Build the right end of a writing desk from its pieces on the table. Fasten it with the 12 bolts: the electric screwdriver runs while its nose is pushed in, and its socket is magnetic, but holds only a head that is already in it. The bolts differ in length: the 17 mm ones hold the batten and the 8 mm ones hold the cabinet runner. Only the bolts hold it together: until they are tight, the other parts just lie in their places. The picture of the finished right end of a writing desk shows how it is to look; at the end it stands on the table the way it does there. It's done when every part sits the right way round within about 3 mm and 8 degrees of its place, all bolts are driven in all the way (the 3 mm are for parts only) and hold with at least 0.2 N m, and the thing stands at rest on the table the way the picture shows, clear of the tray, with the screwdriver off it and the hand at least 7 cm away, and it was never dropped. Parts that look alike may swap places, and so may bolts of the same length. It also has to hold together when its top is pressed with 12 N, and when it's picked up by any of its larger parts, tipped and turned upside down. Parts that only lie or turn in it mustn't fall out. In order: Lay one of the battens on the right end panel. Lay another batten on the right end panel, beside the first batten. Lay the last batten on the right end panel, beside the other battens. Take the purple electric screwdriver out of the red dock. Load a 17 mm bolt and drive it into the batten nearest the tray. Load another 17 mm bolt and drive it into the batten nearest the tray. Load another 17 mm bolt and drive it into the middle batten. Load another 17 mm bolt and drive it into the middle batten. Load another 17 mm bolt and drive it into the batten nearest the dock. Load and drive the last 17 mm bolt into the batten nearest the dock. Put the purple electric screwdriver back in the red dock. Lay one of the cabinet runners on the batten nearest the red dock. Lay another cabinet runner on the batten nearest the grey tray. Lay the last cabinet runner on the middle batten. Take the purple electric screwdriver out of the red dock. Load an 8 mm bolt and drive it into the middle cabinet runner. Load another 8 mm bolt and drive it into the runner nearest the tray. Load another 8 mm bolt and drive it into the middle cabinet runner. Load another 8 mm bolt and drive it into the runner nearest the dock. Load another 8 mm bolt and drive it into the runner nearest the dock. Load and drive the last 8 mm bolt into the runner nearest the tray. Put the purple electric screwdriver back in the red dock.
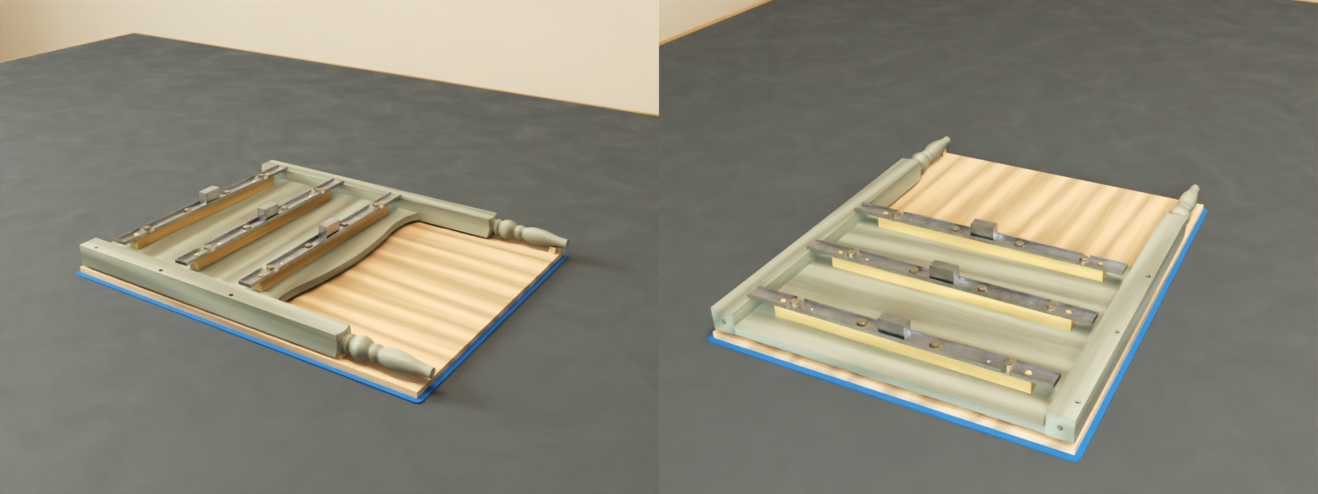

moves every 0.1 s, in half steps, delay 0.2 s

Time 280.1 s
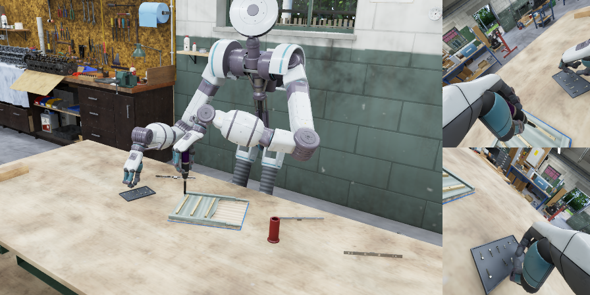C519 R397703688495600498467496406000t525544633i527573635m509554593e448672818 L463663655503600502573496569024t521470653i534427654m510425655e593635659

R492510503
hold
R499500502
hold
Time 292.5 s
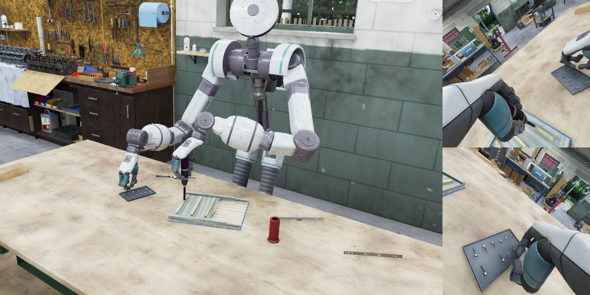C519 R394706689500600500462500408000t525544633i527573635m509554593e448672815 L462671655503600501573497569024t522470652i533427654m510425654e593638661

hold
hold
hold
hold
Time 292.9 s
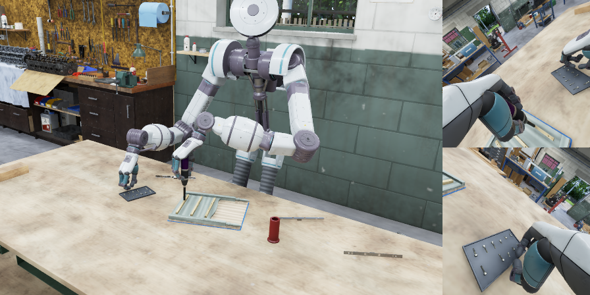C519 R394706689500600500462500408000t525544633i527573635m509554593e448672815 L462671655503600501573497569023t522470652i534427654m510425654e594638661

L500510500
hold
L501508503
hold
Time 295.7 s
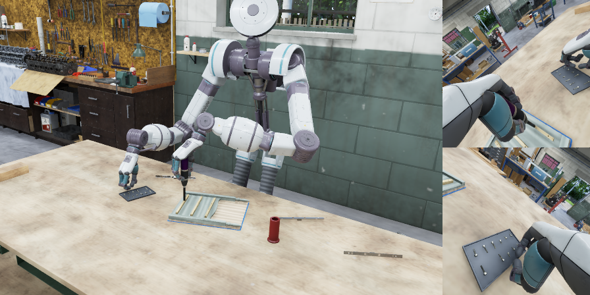C519 R394706689500600500462500408000t525544633i527573635m509554593e448672815 L462672655503600501573498569024t523470652i534426654m510425654e594638662

R500502500 L501502503i497513495
L500490500
L500488500
L500486500
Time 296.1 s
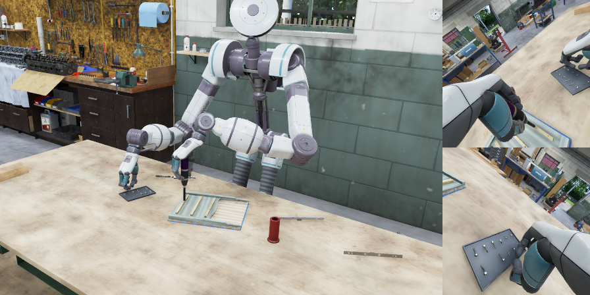C519 R394706689500600500462500408000t525544633i527573635m509554593e448672815 L462671655502600501573497569024t522470652i535427654m510425654e593644666

L500484500
hold
hold
hold
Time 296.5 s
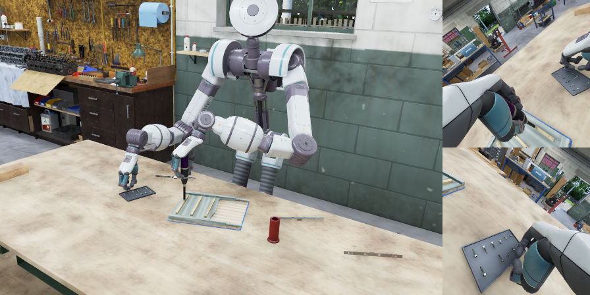C519 R394705689500600500462500408000t525544633i527573635m509554593e448672815 L462669655503600501573497569024t521470652i534427654m510425655e592643665

hold
hold
hold
Lt503464488
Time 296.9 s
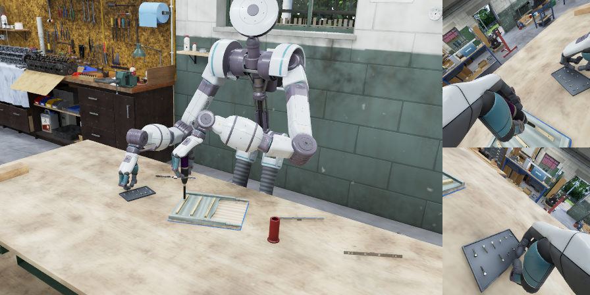C519 R394706689500600500462500408000t525544633i527573635m509554593e448672815 L462669655503600502573497569024t521470652i534427654m510425655e592643665

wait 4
Lt504463488
hold
hold
Lm497521489
hold
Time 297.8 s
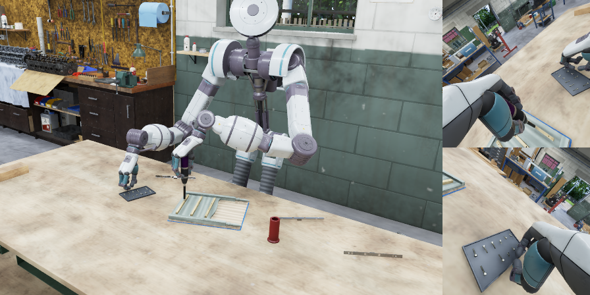C519 R394706689500600500462500408000t525544633i527573635m509554593e448672815 L462669655503600502573497569024t521470653i534427654m510425655e592643666

hold
Lt504464487i497514495m499520490
hold
hold
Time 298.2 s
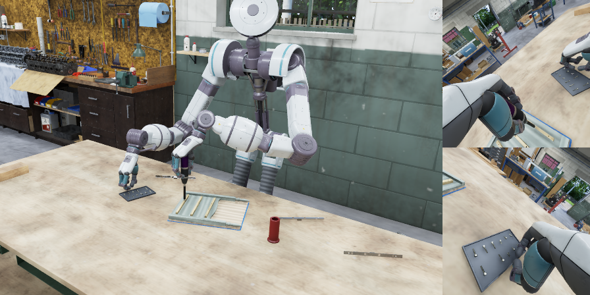C519 R394706689500600500462500408000t525544633i527573635m509554593e448672815 L462669655503600502573497569023t521470653i534426654m508425654e592643666

hold
hold
hold
hold
hold
hold
hold
hold
hold
hold
hold
hold
Lt503464487
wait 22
Li497515494
hold
hold
hold
R504500500t499498500i499502500
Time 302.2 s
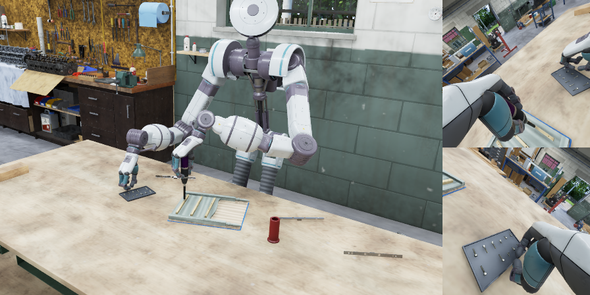C519 R394706689500600500462500408000t525544633i527573635m509554593e448672815 L462669655503600502573497569023t522470653i534426654m509425654e592643666

R514502498
R528504495t500498500
R541506492
R541508492
R528510495
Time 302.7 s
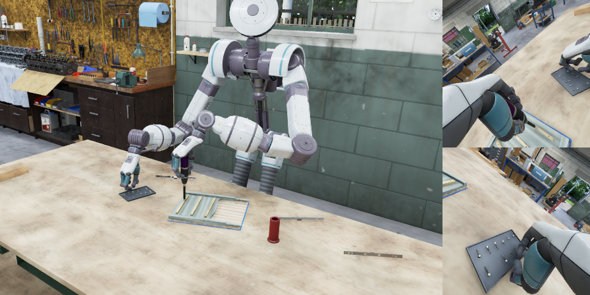C519 R397706689500600500462500408002t524543633i527575635m509554593e450673815 L462669655503600502573497569023t522470653i534426654m509425654e592643666

R514512498
R504512500
R500508500
hold
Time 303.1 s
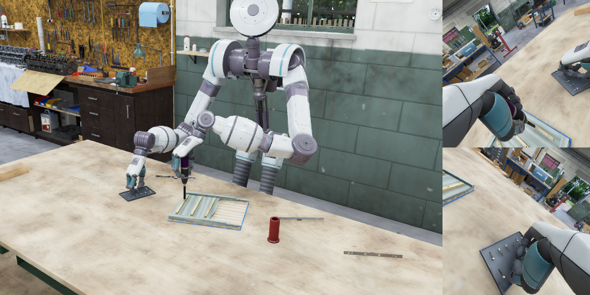C519 R403709687500600500462500408002t524542633i527575635m509554593e454675815 L462669655503600502573497569023t522470653i534426654m509425654e592643666

hold
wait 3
Lm498519491
R502502501t500501500
Rt500504500i501496500 Lm499519491
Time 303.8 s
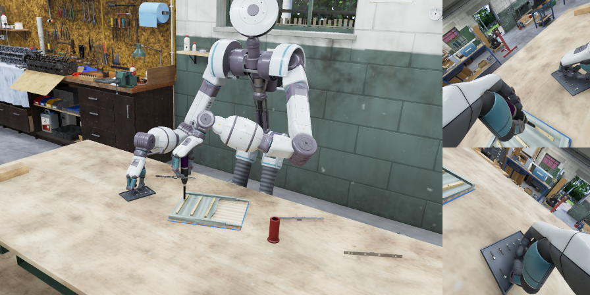C519 R403709687500600500462500408002t524542633i527575635m509554593e454675815 L462669655503600502573497569023t522470653i534426654m509425654e592643666

Rt500506500i501495500
Lt502464487
Rt500504500i500496501
Rt500503500i500496501
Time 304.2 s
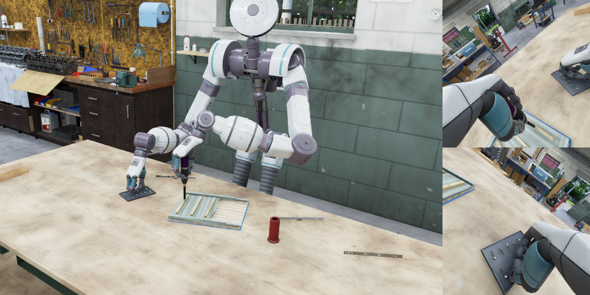C519 R403709687500600500462500408000t524545633i527572635m509554593e454675815 L462669655503600502573497569023t522470653i534426654m509426654e592643666

R500502500t500503500i500496501
Rt500501499i500499499
Rt500503498i500497498m500500497
Rm500499496
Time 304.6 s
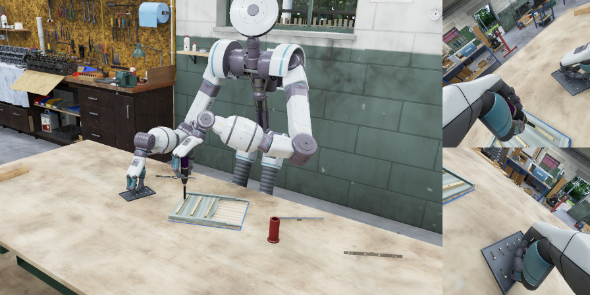C519 R403709687500600500462500408000t524549634i528567636m509554593e454675815 L462669655503600502573497569023t522470652i534427654m509425654e592643666

hold
Rm500500496
Rm500500496
Rm500500496
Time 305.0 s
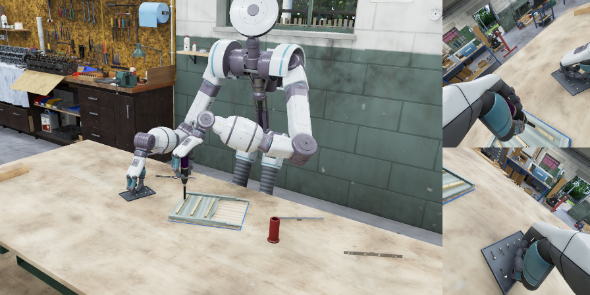C519 R403710687500600500462500408000t524550633i528567635m509553589e454675815 L462669655503600502573497569023t522470652i534427654m509425654e592643666

Rm500500497e484492510
Rm500501498
R499500502m500501498
R500496500500498500500
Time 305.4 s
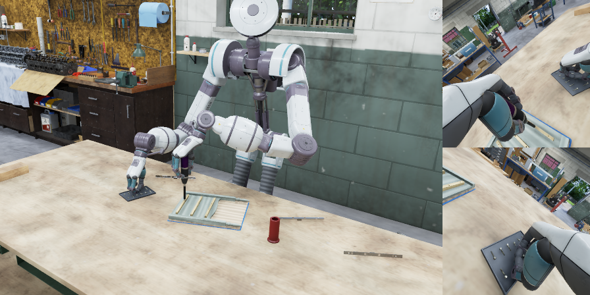C519 R403710687500600500462500408000t524550633i528566635m509554584e452674817 L462669655503600502573497569023t522470652i534427654m509425654e592643666

R503488497499498502500
R509478495498496504500
R517474492498492510500
R525474489495486515500
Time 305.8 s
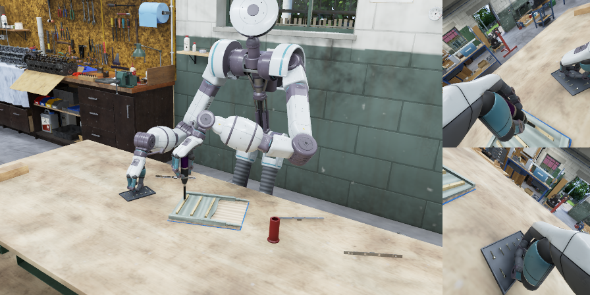C519 R404708687499600500463499407000t524550633i528566635m509555583e451673817 L462669655503600502573497569023t522470652i534427654m509425654e592643666

R535482485495478522500 L500492500
R543490482493470530500 L499484502
R548498482491466533500 L493468501501500498500
R548502480489464534500 L484452502503500497500
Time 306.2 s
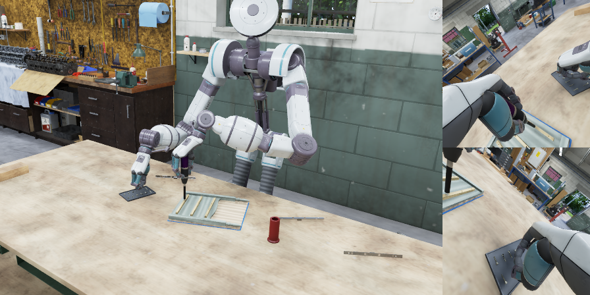C519 R409704684486599496476492403000t524550633i528566635m509555583e451673820 L462669655503600502573497569023t522470652i534427654m509425654e592642665

R548504480489464534500 L469434501506500492500
R548504482491466535500 L456424500509500489500
R548504482489466534500 L441426500514500484500e398452478
R548506482489464534500 L428436498515500481500
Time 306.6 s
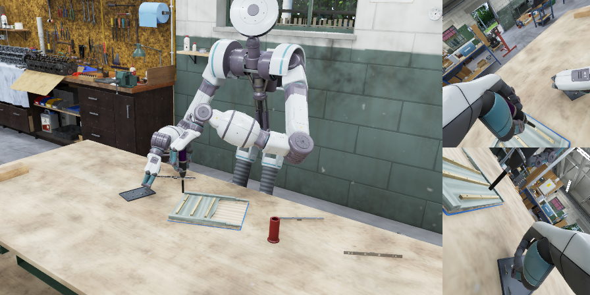C519 R419703680464592482505483402000t524550633i528566635m509555583e450673826 L458658655507600505572492568023t521470652i534427654m509425654e580638662

R547508484491464533500 L418462498518500480500
R545506483491464533500 L413494498519502478500
R542508484489464534500t501502499 L419530499518502480500e399462514
R543508482489464534500 L428554500515500482500e424450503
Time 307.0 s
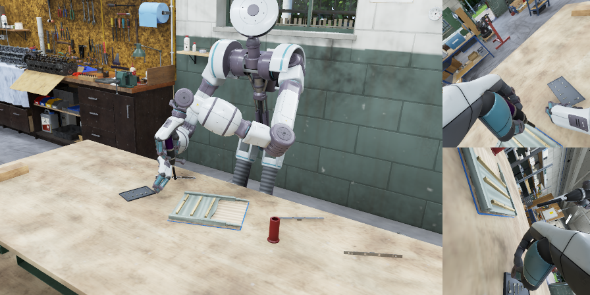C519 R427704675450580467530481407000t524550633i528566635m509555583e448671830 L445647655518597515571476567023t521470652i534427654m509425654e562629660

R540508485490468531500 L444566499510500487500e448450494
R534506487492472527500 L460564497508500493500
R524506491495478522500 L475554497503498497500e477498512
R515502491496484514500 L485538500t503464487
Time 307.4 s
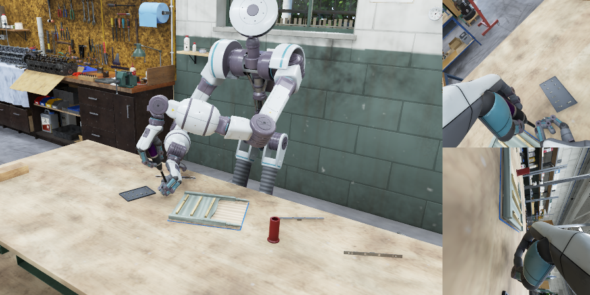C519 R437705671442561447559487420000t524550633i528566635m509555583e442668832 L429659655533590527566457562023t521470652i534427654m509425654e541619662

R509500495498490505500 L494518499499500502500
hold
hold
L500496500
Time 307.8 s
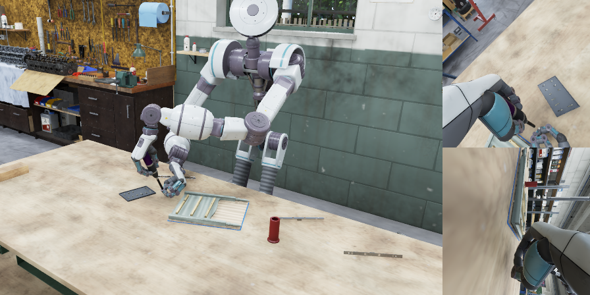C519 R440705669442555439568491427000t524550633i528566635m509555583e439666832 L427666655534589529565455561023t521470652i534427654m509425654e539620664

hold
hold
hold
hold
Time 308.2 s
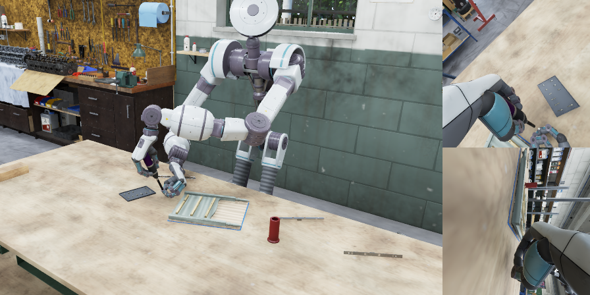C519 R440705669443555439568490427000t524550633i528566635m509555583e439666832 L427666655534590529565456561023t521470652i534427654m509425654e540620664

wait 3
L501502503
L501508507
L505516513
L507520519
L509520519
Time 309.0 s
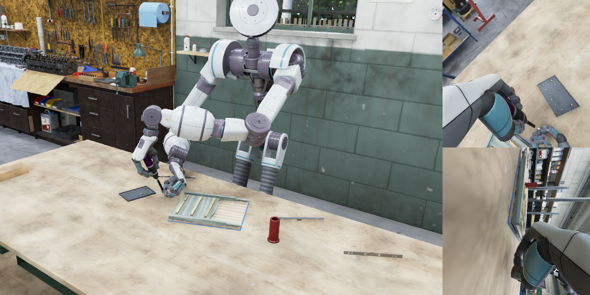C519 R440705669443555439568490427000t524550633i528566635m509555583e439666832 L427667656534590529565456561023t521470652i534427654m509425654e540621664

L506518516
L505514509
L503510503
L503506503
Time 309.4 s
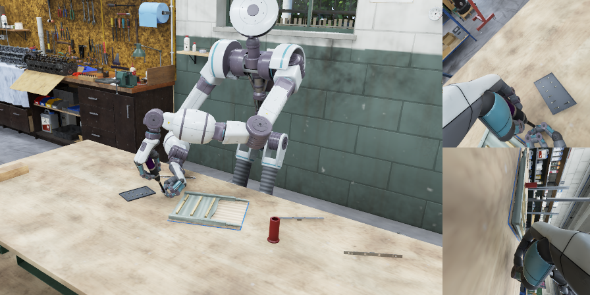C519 R440705669443555439568490427000t524550633i528566635m509555583e439666832 L428672660533590529565456561023t521470652i534427654m509425654e542624665

R500498500 L501504503
L502504501
hold
L502500501
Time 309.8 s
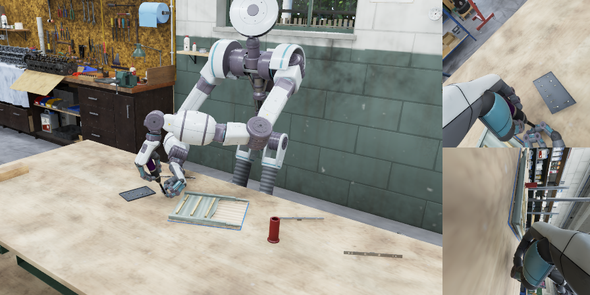C519 R440705669443555439568490427000t525550633i528566635m509555583e439666832 L429674660534590529565456561023t521470652i534427654m509425654e542625665

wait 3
L500500500
hold
L500500500503512503500
L503498499507526508500
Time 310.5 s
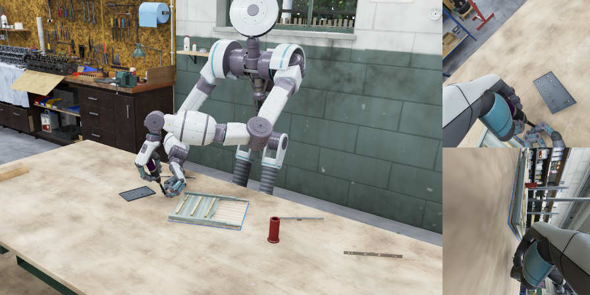C519 R440705669443555439568490427000t525550633i528566635m509555583e439666832 L429674660533590529565456561023t521470652i534427654m509425654e542625665

Rt499502499 L506498501510532511500
L505496502512534512500
L502496505512534512500
L500496509513534510500
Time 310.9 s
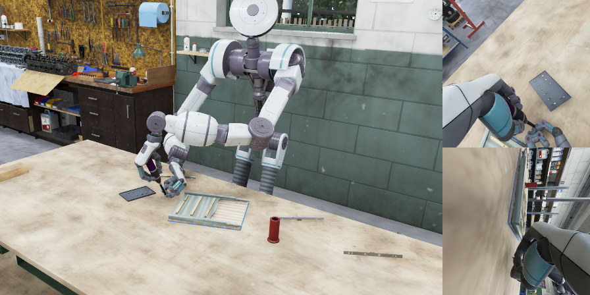C519 R440705669443555439568490427000t525550633i528566635m509555583e439666832 L429674660533590527578457546023t522470652i534427654m509425654e546626664

L499498508513534510500
L498498505513534510500
L497500501513534510500
L497500501513534510500
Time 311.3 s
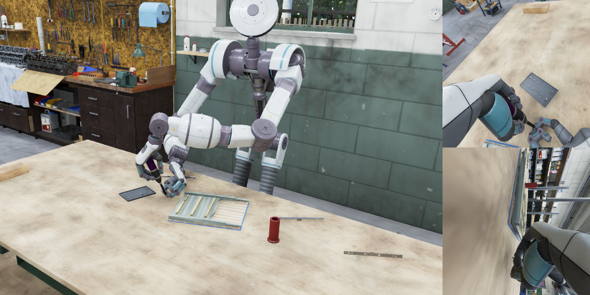C519 R440705669443555439568490427000t525550633i528566635m509555583e439666832 L429674661533591526589461524023t521470652i534427654m509425654e547627664

L498500499513532510500
L501498498512532512500
L503498499512534512500
L504498500512532512500
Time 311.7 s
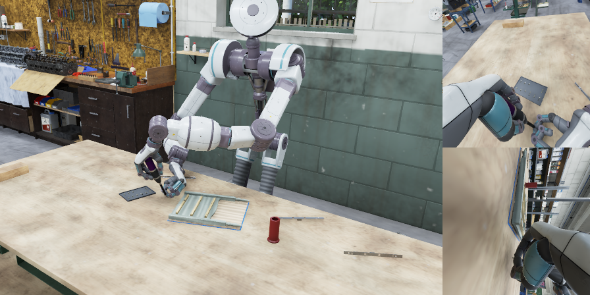C519 R439705669443555439568490427000t525550633i528566635m509555583e439665832 L429674661533591525594468494023t521470652i534427654m509425654e545627665

L504498502505510504500
L501500503495484496500t504464487
L499500502491468491500
L500500500490464489500
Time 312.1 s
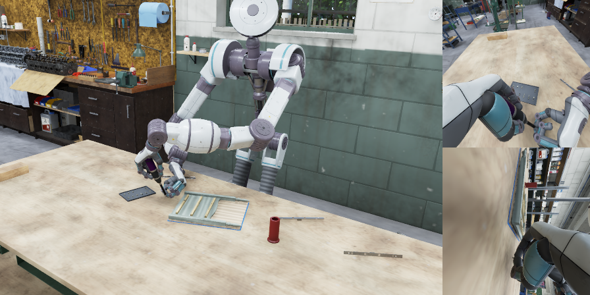C519 R440705669443555439568490427000t525550633i528566635m509555583e439666832 L429674661532591525594473480023t521470652i534427654m509425654e545627665

L500500500490464489500
L498500499489464491500
L500500500489464491500
L500500500490464489500
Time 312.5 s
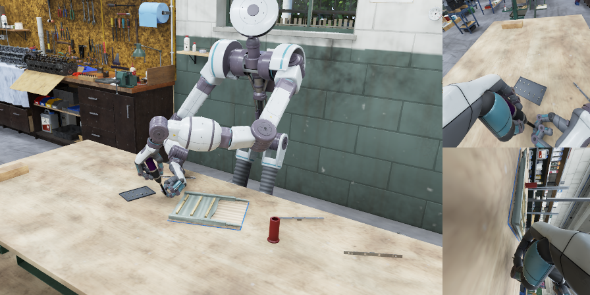C519 R440705669443555439568490427000t525550633i528566635m509555583e439666832 L429674661533591526594465502023t521470652i534427654m509425654e546627665

Ri500498499 L500500500490464489500
L499502502490464489500
L499500502488464488500
L500500500488466488500
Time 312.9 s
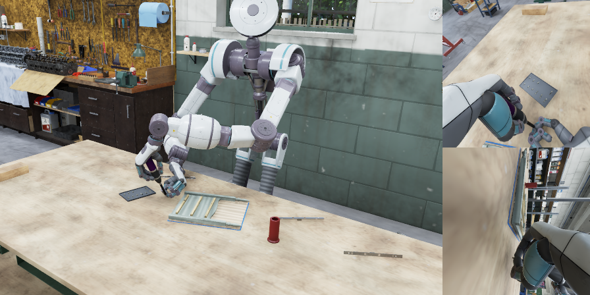C519 R440705669443555439568490427000t525550633i528566635m509555583e439666832 L429674661533590528586459532023t521470652i534427654m509425654e546627665

L500500500490466489500
L500500500489466491500
L500498500495486496500
L501498503505514504500t505464487
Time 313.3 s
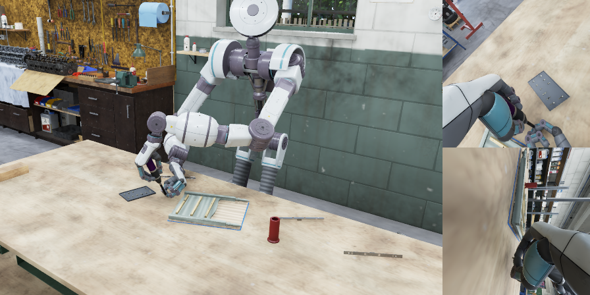C519 R440705669443555439568490427000t525550633i528566635m509555583e439666832 L429674660533590529571456555023t521470652i534427654m509425654e543627666

L501498503511530509500i496515494
L501498503512534512500
L501498503512534512500
L501498503513532510500t504464487
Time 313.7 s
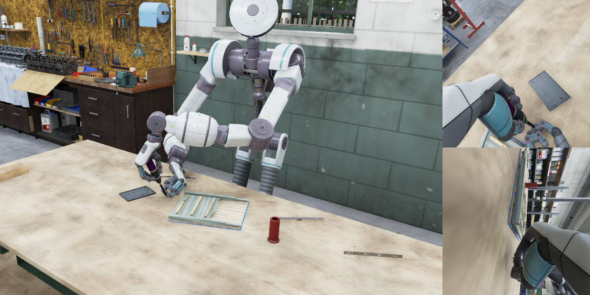C519 R440705669443555439568490427000t525550633i528566635m509555583e439666832 L429674661534590527578457546023t522470652i534426654m509425654e545627665

R500502500 L501500503508522506500
hold
L500500500502500501500
L500498500502500501500
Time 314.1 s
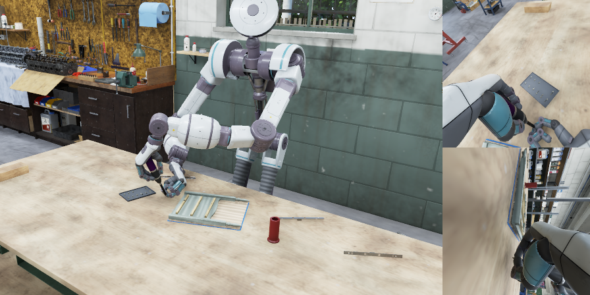C519 R440705669443555439568490427000t525550633i528566635m509555583e439666832 L429674661533590526587460527023t522470652i533426654m509425654e546628665

Lt503464487
hold
Le470582581
L500498500500498500500
